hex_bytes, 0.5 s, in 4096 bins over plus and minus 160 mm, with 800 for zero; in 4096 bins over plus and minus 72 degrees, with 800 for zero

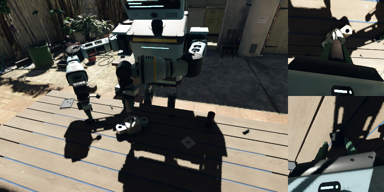R -374 649 762, 0 100 0, 54 0 -84, 52. L -100 504 660, 0 100 0, -90 0 44, 33. Base. Camera 690, -2 55 83, 100 4 0

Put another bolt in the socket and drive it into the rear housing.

7FE8007F78008008008638017FF864800800800CB3800800800
